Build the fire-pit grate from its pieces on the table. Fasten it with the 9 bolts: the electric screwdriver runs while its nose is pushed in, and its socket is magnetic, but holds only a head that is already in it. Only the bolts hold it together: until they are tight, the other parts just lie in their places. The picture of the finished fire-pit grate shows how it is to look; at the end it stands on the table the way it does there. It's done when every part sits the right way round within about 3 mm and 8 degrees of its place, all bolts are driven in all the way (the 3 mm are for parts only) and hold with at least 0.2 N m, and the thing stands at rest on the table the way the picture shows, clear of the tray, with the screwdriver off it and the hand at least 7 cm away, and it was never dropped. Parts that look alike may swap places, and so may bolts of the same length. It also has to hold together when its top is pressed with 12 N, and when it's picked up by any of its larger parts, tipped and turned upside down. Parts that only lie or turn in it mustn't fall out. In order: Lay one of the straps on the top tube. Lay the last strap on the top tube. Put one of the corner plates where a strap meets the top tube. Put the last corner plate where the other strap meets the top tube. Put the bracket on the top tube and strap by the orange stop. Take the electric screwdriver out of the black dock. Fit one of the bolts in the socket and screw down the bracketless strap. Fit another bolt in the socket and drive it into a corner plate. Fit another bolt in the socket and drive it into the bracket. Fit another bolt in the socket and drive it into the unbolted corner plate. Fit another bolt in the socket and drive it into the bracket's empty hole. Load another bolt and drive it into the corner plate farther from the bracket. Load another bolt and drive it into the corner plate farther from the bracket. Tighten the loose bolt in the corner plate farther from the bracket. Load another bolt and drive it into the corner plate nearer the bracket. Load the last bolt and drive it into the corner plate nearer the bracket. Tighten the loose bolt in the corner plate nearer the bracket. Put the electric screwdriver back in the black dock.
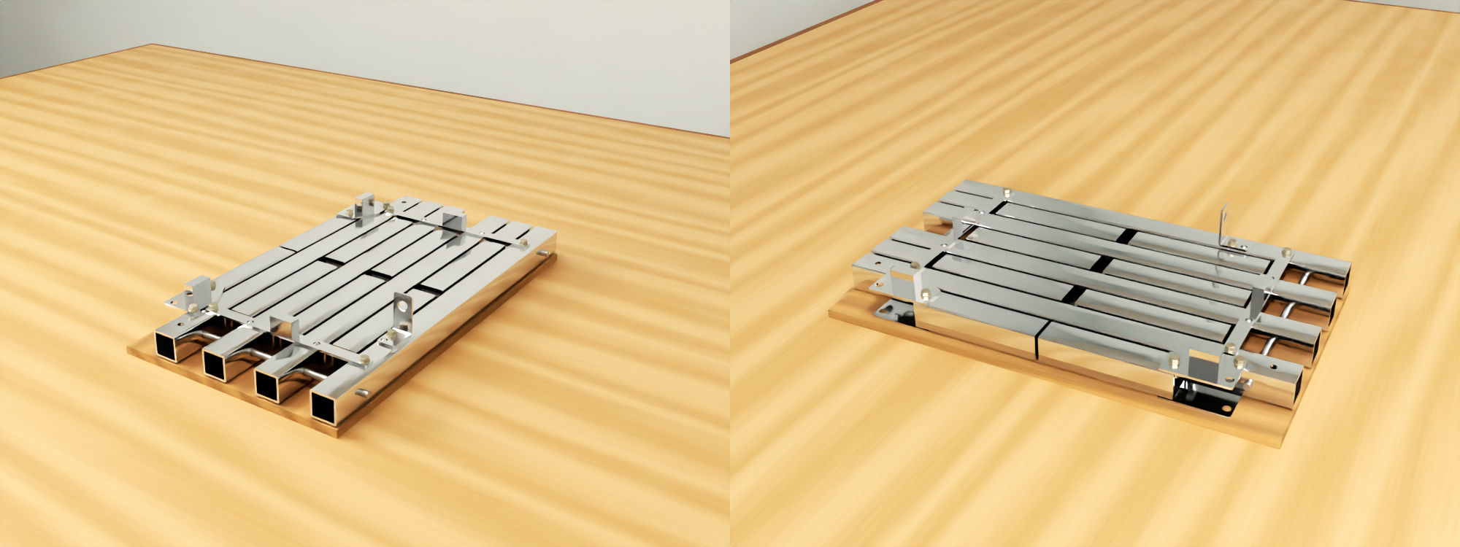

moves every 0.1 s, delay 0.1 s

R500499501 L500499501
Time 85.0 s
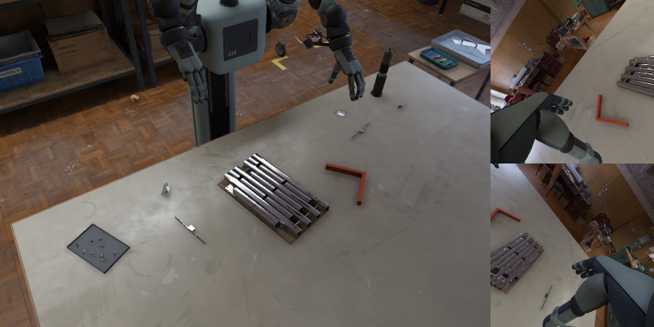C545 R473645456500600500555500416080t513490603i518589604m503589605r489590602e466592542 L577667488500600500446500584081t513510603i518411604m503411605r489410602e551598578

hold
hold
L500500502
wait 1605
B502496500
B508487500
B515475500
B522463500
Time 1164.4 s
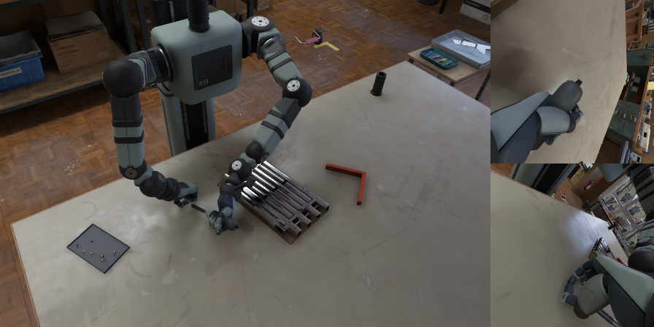C545 R461739438506600496567499574000t515533590i516544591m505537554r491536548e435628442 L482722402437480425480411541000t531446586i516472562m504473561r492476557e545677497

hold
hold
Lr499489485
hold
Lt498491494i502491483
hold
hold
hold
Lr500489486
hold
hold
hold
hold
hold
hold
Li501491483m501490486r499489485
hold
hold
hold
hold
hold
hold
Lt497491494r498489485
Lm500490486
hold
hold
hold
Li502491483
hold
hold
Lr499489486
hold
hold
hold
hold
Lr500489486
Lm500490485
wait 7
Li503491483r499489485
hold
Lm500490486
hold
hold
Rt499504498
Li502491483r498489485
hold
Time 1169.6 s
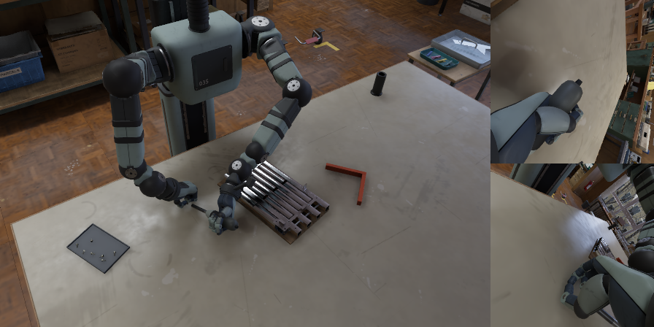C545 R461739438506600496567499574000t515533590i516544591m505537554r491536548e435628442 L482722402437480425480411541000t531446586i517472562m505473561r493476557e545676497

Rt500504498
hold
hold
hold
hold
Lr499489486
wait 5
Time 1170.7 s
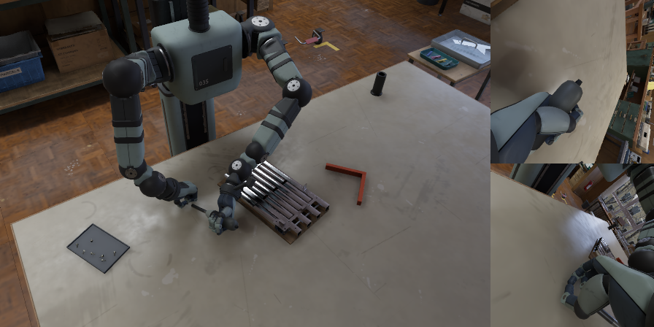C545 R461739438506600496567499574000t514533590i516544591m505537554r491536548e435628442 L482722402437480425480411541000t531446586i516472562m504473561r493476557e545676497

Li501491483
Lr500489486
hold
hold
hold
hold
hold
Li502491483
hold
Lr499489485
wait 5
Lt498491494
hold
hold
Lr498489486
L497499503
L492500506
L490501507
L492501507
R499500501 L494501506
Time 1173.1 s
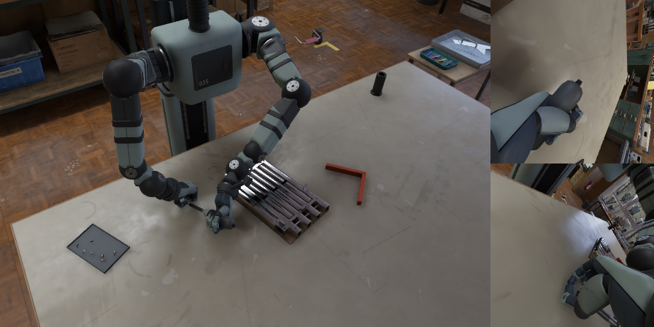C545 R461739438506600496567499574000t514533590i516544591m505537554r491536548e435628442 L479723404438480425480411541000t531446586i516472562m504473561r492476557e544677496

L495501506
Rt501504498 L495500505r499489485
L495501506
L494501507
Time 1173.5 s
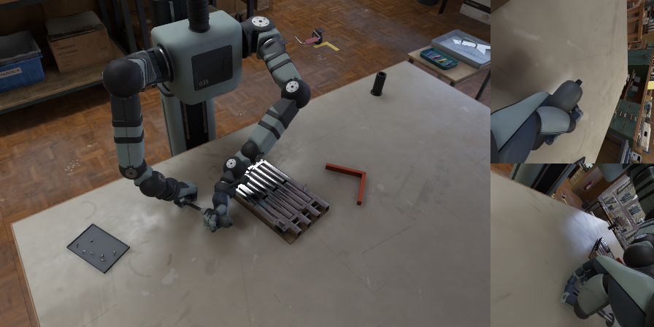C545 R461739438505600496567499574000t515533590i516544591m505537554r491536548e435628442 L478723405438480425480411541000t531446586i516472562m504473561r492476557e544677496

L493500507
L493499507i502491483
R500501500 L494499507r500489485
Ri500497499 L494499506
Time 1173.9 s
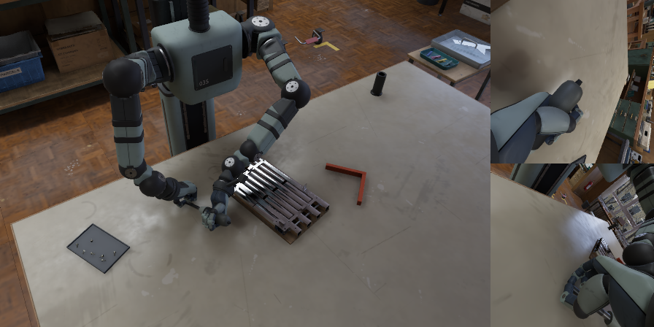C545 R461739438505600496567499574000t516533590i516544591m505537554r491536548e435628442 L476723407437480425479411541000t531446586i516472562m505473561r492476557e544677496

R501501499t498504499 L495498505
L495499504
L496501504
L496503504
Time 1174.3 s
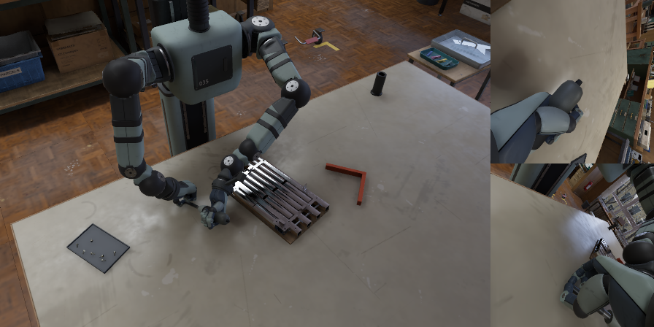C545 R461739438505600496567499574000t516534590i516544591m505537553r491536548e435628442 L476723407437480425479412542000t531446586i516472562m505473561r493476557e544677496

L496503504
Lr499489485
L496502504
L498501503
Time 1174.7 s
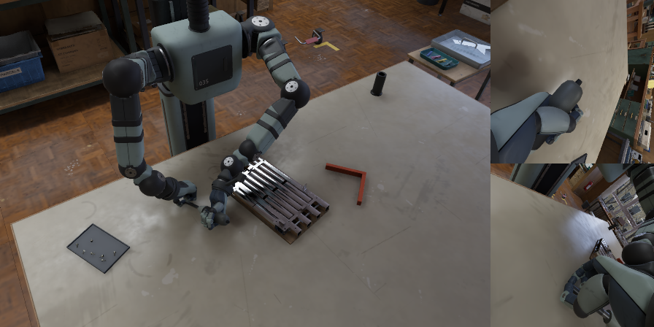C545 R461739438505600496567499574000t516534590i516544591m505537553r491536548e435628442 L476724407437480425479411541000t531446586i516472562m505473561r493476557e544677496

L501500500
Rt499501499i500498499 L503499498r498489485
Rt500499500i500499500 L505498496
Ri500501500 L508496494
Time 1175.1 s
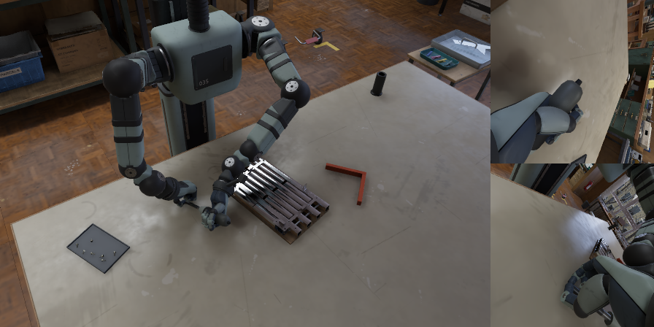C545 R461739438506600496567499574000t516533590i516544591m505537553r491536548e435628442 L477723406437480425480411541000t531446586i516472562m505473561r492476557e544677496

Rt501499500 L512494491
Rt501499500i500502500 L513492490
Rt500498500i499503500 L513492491
Rt500497501i499504501 L509494494
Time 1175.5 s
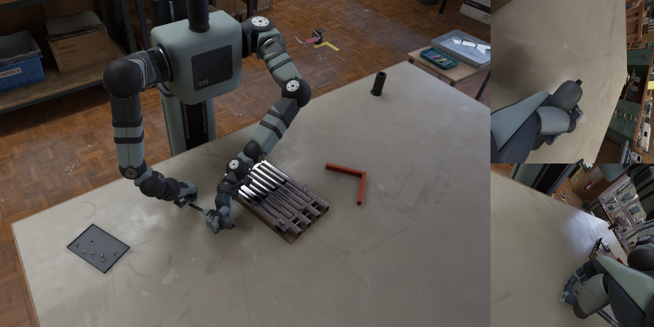C545 R461740438506600496567499574000t516533590i516544590m505537554r491536548e435629442 L481722402437480425480411541000t531446586i516472562m505473561r492476557e545676496

Rt500496501 L505496498
Ri499504502
Rt500496501
L500499501
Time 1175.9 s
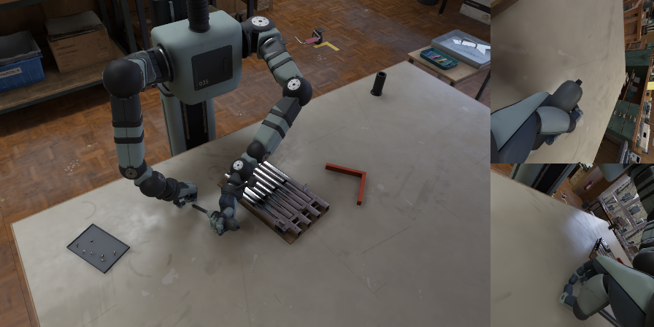C545 R461739438506600496567499574000t516530590i516547590m505537554r491536548e435628442 L483721401437480425480411541000t531446586i516472562m505473561r492476557e545675496

hold
Lr499489486
hold
Rt500499501 Lm501490486
hold
Ri499502502
Rt500500501
Lm500490486
Rt500500501
R500501501 Lr500489485
Rt500500501
hold
hold
hold
Rt500501501 Lr499489485
hold
Lm500490486
Ri499501501
hold
hold
Lr498489485
Rt501500500i500500501
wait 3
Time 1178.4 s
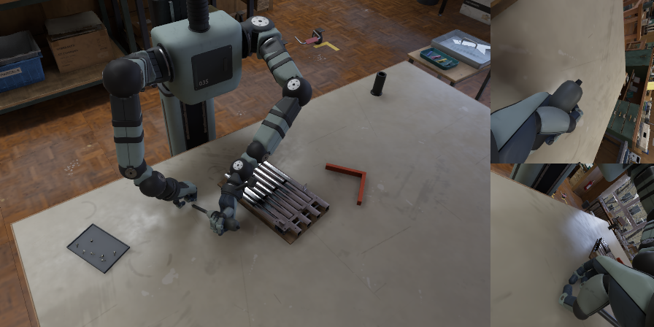C545 R461739438506600496567499574000t516531590i516547591m505537554r491536548e435628442 L483721401437480425480411541000t531446586i516472562m505473561r492476557e545676496

hold
Rt499500500
hold
Lr499489485
hold
Rt500499500
hold
hold
Ri499502501
hold
hold
hold
hold
Lr500489485
hold
Ri499502502
Rt501500501
Lm499490486
Lr499489485
hold
Lm500490486
Lt497491495
hold
hold
Li501491483
hold
Lr498489485
Rt500499500 Lm501490486
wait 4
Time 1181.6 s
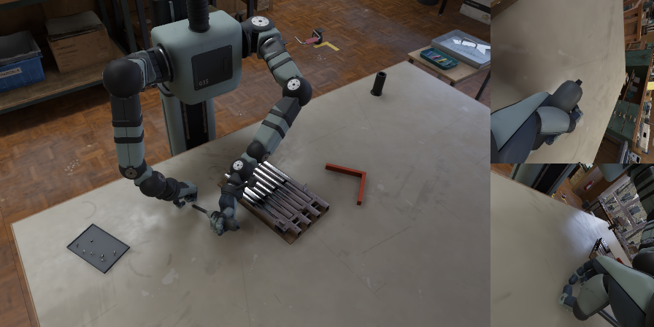C545 R461739438506600496567499574000t516530590i515547591m505537554r491536548e435628442 L483721401437480425480411541000t531446586i516472562m505473561r493476557e545676496

Li502491483r499489485
hold
hold
hold
Lm500490486
Rt500500501
hold
Lt498490493r500489485
hold
hold
hold
Lt498491494
hold
Rt500501500 Lr499489485
Li502491483
hold
hold
hold
hold
hold
Rt500499500
Lr498489485
Ri499502501
hold
hold
hold
hold
Lr499489485
hold
Ri499502502
Rt500500501
Rt501500501
hold
hold
hold
hold
Lt497491494r500489485
hold
hold
hold
Rt500499500
Lr499489485
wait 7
Rt500500501 Lr498489485
hold
hold
hold
hold
hold
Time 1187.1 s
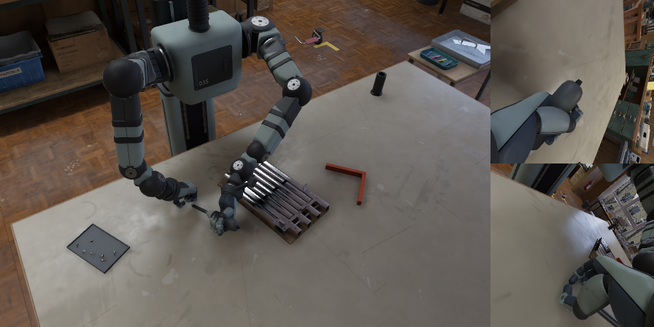C545 R461739438506600496567499574000t516531590i515548591m505537554r491536548e435628442 L483721401437480425480411541000t531446586i516472562m505473561r492476557e545676496

hold
Lr499489485
hold
hold
hold
hold
hold
hold
hold
Lr500489485
hold
Rt499499500
hold
hold
Lr499489485
hold
hold
Rt500500501 Lt498491494
hold
Rt501500500
hold
hold
Lr498489485
hold
hold
hold
hold
hold
Lr499489485
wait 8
Ri499502501 Lr500489485
Rt500501500
